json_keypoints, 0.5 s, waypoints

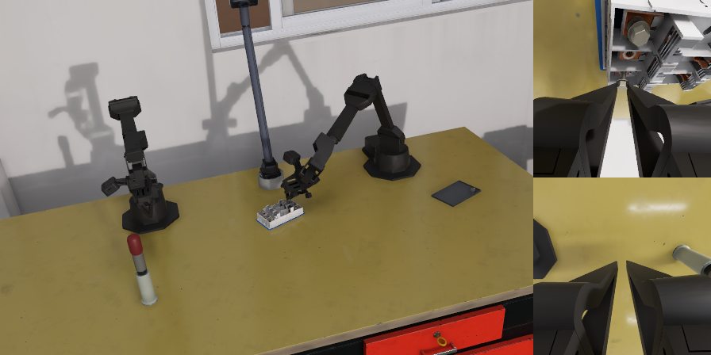R 353 -454 189, 0 0 -100, 100 4 0, 9. L 194 21 48, -48 -40 -78, 44 -88 18, 10. Camera 1875 -343 1095, -86 15 -49, 23 97 -10
{"right": {"points": [352.9, -453.9, 309.1, 338.7, -454.5, 189.0, 367.9, -453.2, 189.1]}, "left": {"points": [251.5, 69.1, 142.4, 200.9, 8.2, 51.0, 187.5, 34.7, 45.7]}}

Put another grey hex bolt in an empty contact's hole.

{"right": {"points": [352.9, -453.8, 308.9, 338.8, -454.4, 188.9, 367.9, -453.2, 189.0]}, "left": {"points": [257.8, 58.5, 142.4, 200.4, 10.0, 48.3, 191.4, 27.9, 46.7]}}
